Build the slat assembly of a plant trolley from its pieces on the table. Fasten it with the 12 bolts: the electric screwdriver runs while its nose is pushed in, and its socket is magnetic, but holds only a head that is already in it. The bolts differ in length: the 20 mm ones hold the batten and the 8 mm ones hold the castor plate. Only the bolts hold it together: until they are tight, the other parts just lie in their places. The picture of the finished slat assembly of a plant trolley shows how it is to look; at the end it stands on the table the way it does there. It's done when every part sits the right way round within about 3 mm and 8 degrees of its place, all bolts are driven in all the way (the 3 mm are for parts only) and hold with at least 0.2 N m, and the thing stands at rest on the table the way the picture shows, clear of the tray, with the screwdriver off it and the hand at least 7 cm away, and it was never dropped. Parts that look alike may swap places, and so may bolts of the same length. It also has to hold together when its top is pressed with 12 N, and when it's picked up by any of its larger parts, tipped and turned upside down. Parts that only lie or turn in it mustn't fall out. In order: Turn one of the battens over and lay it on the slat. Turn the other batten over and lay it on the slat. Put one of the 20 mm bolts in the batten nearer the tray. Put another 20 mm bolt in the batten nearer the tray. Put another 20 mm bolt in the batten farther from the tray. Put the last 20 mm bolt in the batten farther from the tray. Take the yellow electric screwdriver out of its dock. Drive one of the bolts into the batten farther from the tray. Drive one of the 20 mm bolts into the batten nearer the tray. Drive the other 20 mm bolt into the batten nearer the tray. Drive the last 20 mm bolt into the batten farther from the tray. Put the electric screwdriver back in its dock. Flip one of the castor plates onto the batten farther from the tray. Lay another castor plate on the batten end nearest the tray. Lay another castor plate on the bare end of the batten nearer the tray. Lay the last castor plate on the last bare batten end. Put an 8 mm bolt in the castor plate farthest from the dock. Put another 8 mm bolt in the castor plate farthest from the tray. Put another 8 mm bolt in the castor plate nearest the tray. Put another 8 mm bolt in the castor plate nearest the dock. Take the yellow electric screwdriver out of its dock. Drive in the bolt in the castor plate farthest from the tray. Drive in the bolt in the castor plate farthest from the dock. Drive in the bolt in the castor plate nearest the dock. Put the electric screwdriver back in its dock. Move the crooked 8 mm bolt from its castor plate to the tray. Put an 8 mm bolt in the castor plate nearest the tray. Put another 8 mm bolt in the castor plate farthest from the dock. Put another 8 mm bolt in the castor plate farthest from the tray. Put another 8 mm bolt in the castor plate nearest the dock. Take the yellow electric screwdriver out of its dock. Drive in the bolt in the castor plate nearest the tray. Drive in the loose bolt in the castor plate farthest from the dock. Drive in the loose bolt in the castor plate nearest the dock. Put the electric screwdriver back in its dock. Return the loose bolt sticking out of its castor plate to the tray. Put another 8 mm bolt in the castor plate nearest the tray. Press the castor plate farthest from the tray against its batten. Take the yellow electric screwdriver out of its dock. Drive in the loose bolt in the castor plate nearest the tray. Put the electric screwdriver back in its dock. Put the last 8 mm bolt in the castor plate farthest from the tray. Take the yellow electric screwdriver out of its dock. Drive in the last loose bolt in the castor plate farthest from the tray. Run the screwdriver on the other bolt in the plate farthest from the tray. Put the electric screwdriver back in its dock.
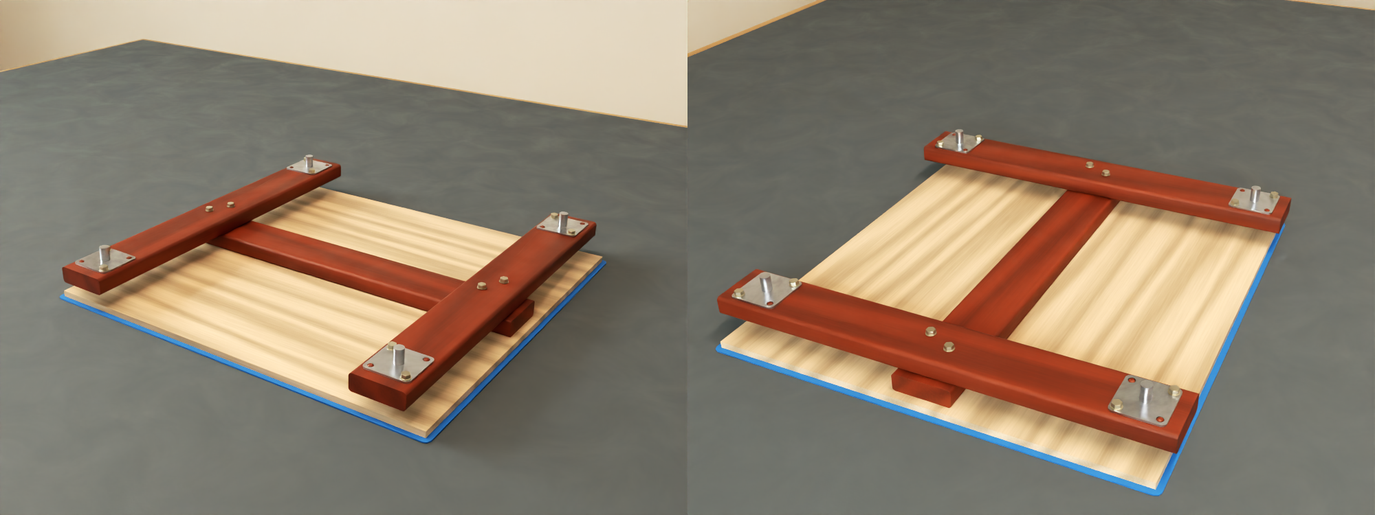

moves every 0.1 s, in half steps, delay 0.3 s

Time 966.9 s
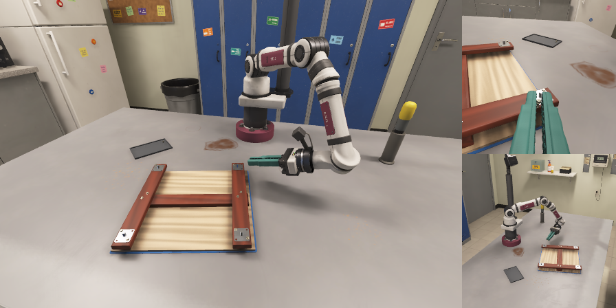C531 R514592387414528543546501589006

hold
R500504500
hold
hold
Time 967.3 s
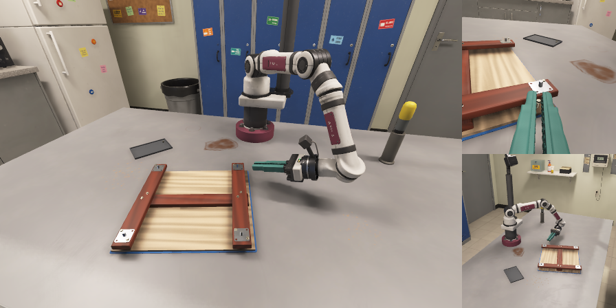C531 R516595387414526543545500589006

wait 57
R498500500
R494500502
R486500507
R481500509
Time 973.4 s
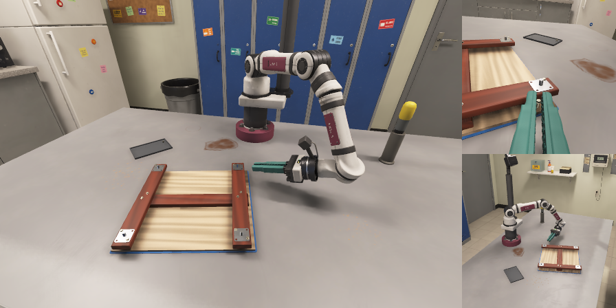C531 R516595387414527543545500589006

R477500510
R475502512
R475502512
R477500510
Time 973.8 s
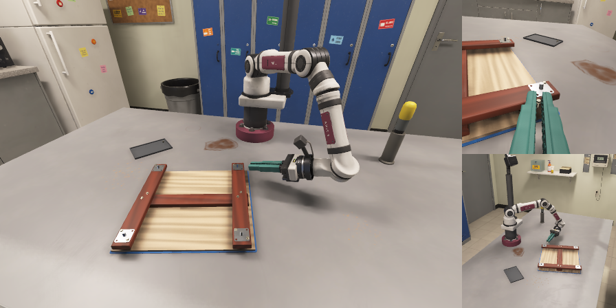C531 R512595388414527543545500589006

R480500507
R486500507
R492502505
R498504502
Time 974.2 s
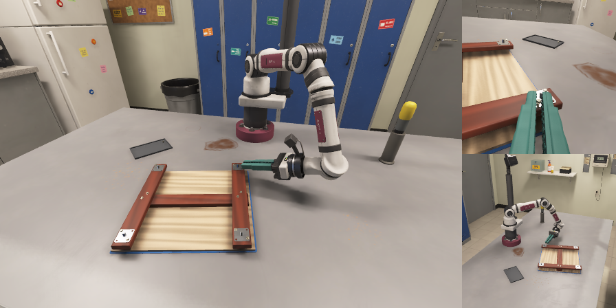C531 R507595391414527543545500589006

R500504500
hold
R500502500
R502504500
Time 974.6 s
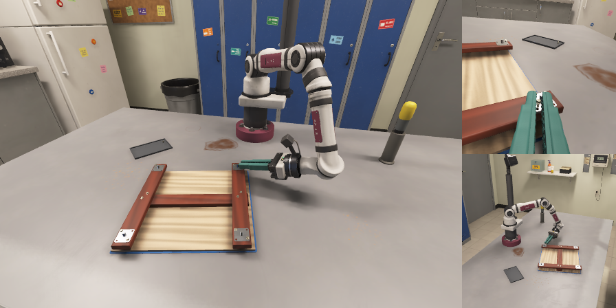C531 R506596391414527543545500589006

R502504500
hold
R500502500
hold
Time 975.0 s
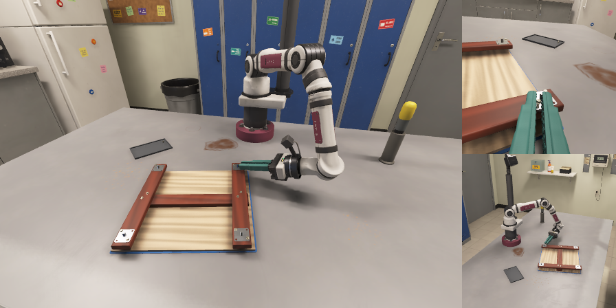C531 R506597391414527543545500589006

hold
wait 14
R502502498
R502504498
hold
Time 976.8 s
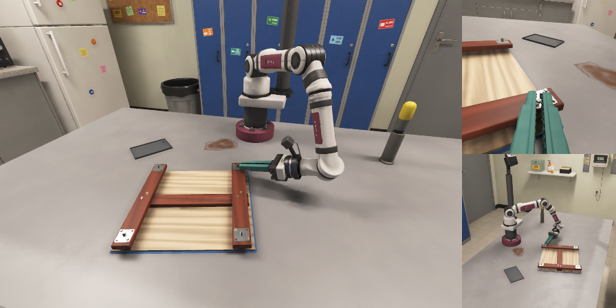C531 R506597391414527543545500589006

R500502498
hold
R500502500
hold
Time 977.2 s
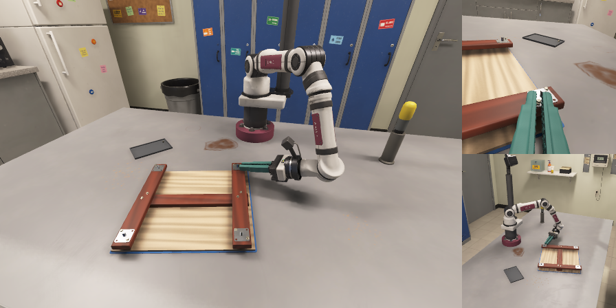C531 R506598391414527543545500589006

R500504502
hold
R498504502
R498504500
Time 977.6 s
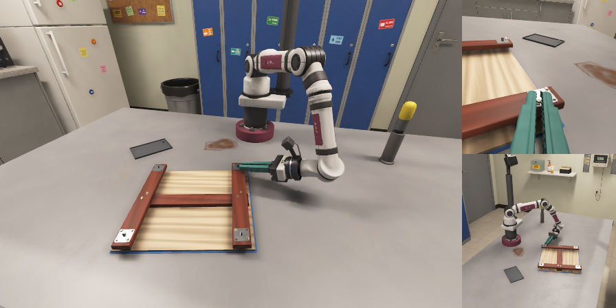C531 R506598391414526543545501589006

hold
hold
hold
hold
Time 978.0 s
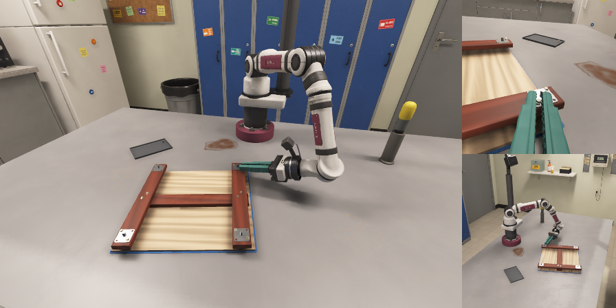C531 R506598391414526543545500589006

R498502502
hold
hold
R496502502500500500500
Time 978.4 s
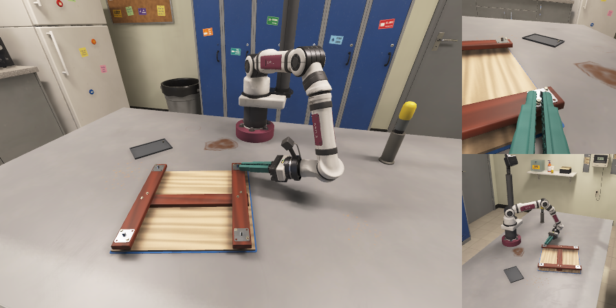C531 R506598391414527543545501589006

hold
R498502502502500504500
R498502500505500508500
R500502500505500512500
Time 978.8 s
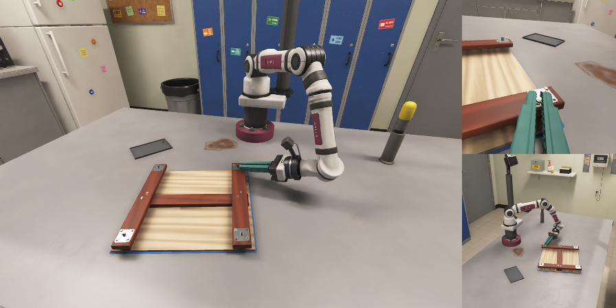C531 R506598391414527543545501589006

R500502500507500514500
R500502500507500512500
R500502498505500510500
hold
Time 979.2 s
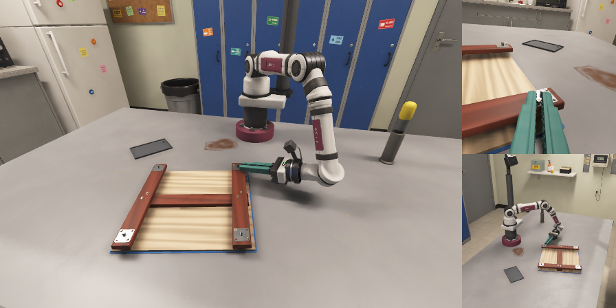C531 R506598391412519544545501589006

hold
hold
hold
hold
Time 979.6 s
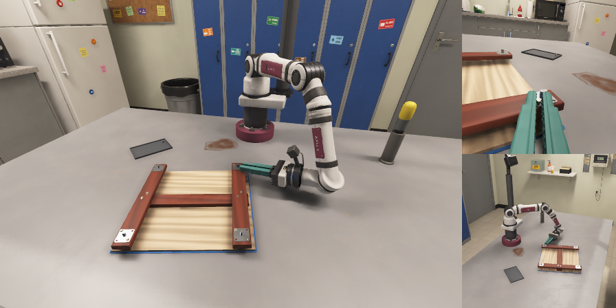C531 R506598391411512545545501589006

hold
hold
hold
hold
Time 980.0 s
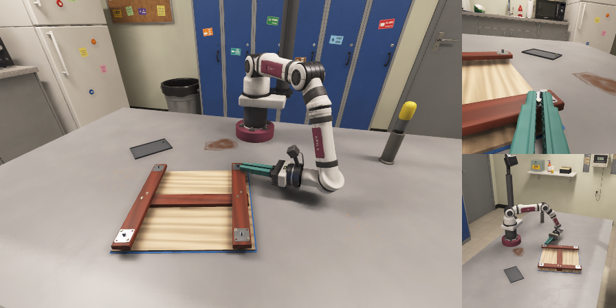C531 R506598391411512545545500589006

hold
hold
hold
hold
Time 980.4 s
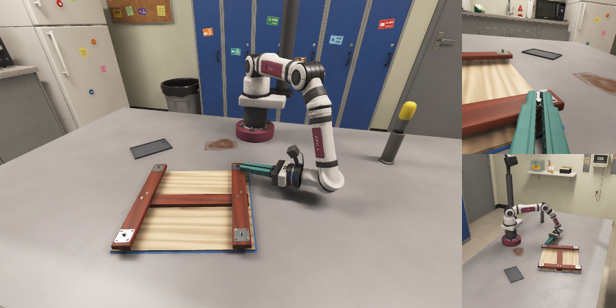C531 R506598391411512545545501589006

hold
R500502500500500500514
R500502500500500500506
hold
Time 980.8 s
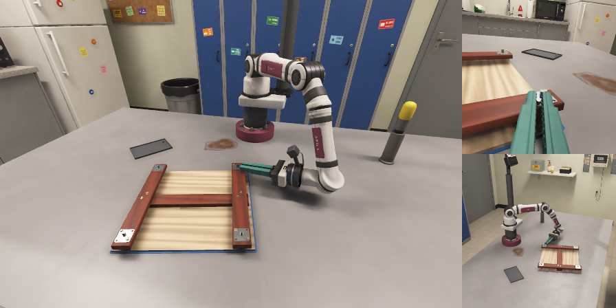C531 R506598391411513545545501589006

hold
hold
R500496498
R502492498498500498500
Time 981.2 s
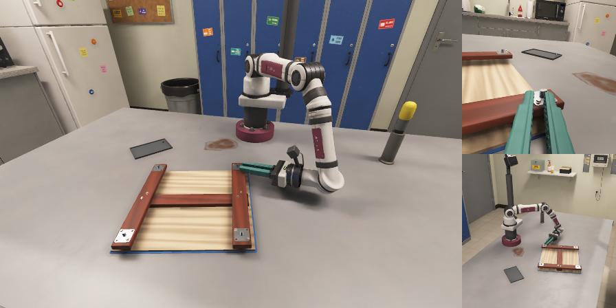C531 R506598391411512545545500589012

R510488495498500496500
R519486491495500492505
R531486486495500488500
R539488481493500484500
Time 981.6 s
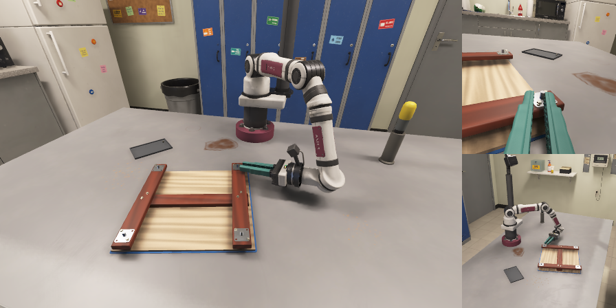C531 R507596390412514544545501589012

R533492486493500488500
R521496491495500492497
R512498495
R506498498500500498500
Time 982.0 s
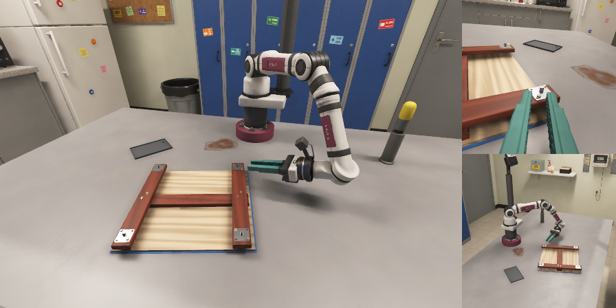C531 R514594387413524543545501589017

hold
hold
hold
hold
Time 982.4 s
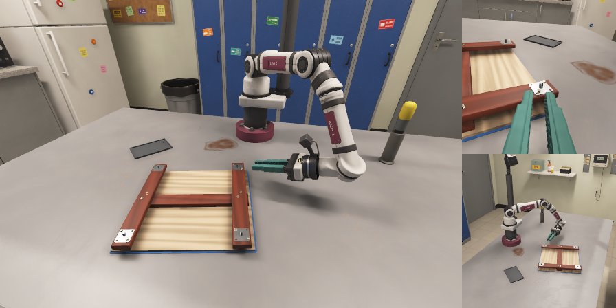C531 R516594386414526543545501589014

hold
hold
hold
hold
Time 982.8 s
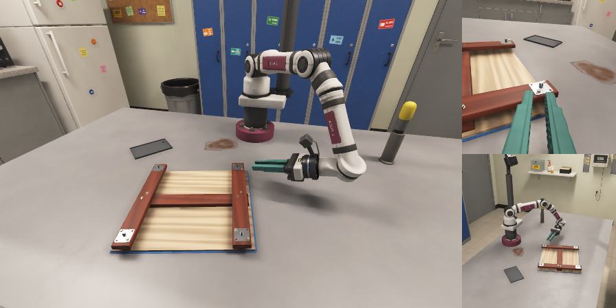C531 R516594386414526543545501589014

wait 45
R504498500498502498512
R512496501494504496500
R526494504488510495520
R543492509481516489500
R561488510473522486513
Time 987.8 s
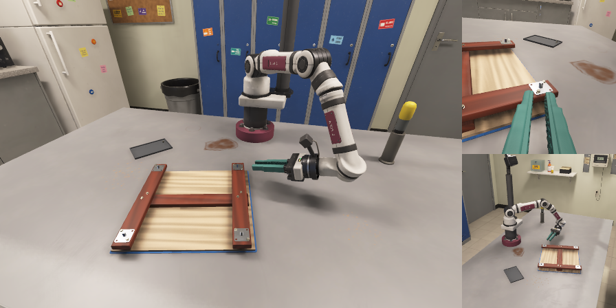C531 R516593386414528544546501589025

R579484511467530482500
R593482512466538478512
R601484513468544476500
R607486515470548476503
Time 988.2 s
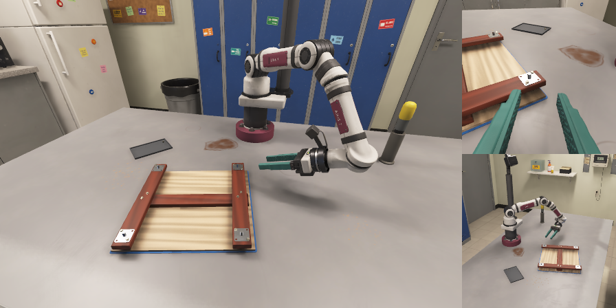C531 R527591388423542548557511581051

R609486517474550476500
R611486516478552477500
R614484518484554477500
R616482518491556479500
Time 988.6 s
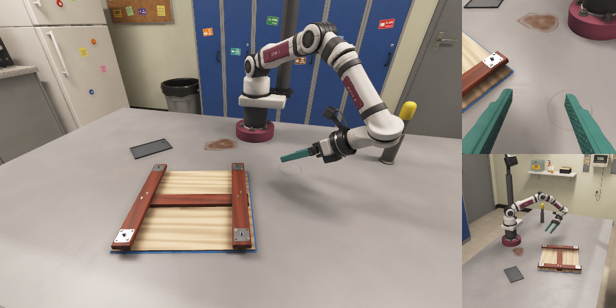C531 R546588390445562555578517560066

R616482518497556480500
R618484518503554480500
R618482518507554481500
R618480518513554483500
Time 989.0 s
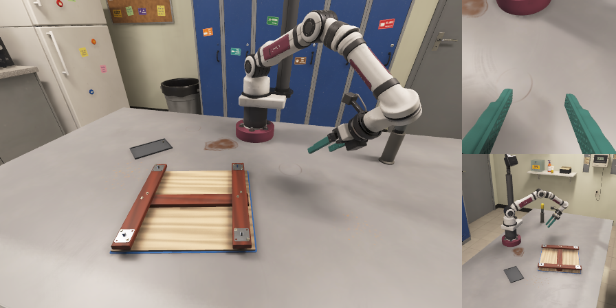C531 R570585394477576561597510524066

R617478514517554485500
R615476510523552486500
R611476506525548488500
R599478505527544490500
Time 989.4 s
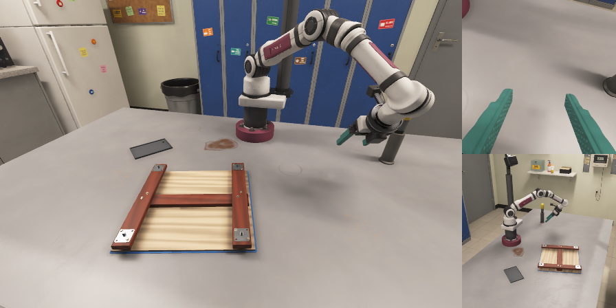C531 R598580398515572567598497481066

R583482506526536492500
R562486504520528495500
R542492503514518495500
R524496502508512495500
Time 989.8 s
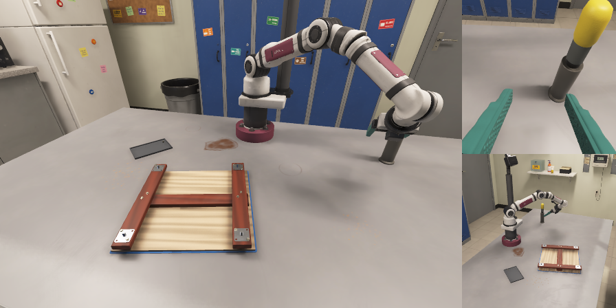C531 R618576400539560570588497453066

R512500499504506498500
hold
R502500500
hold
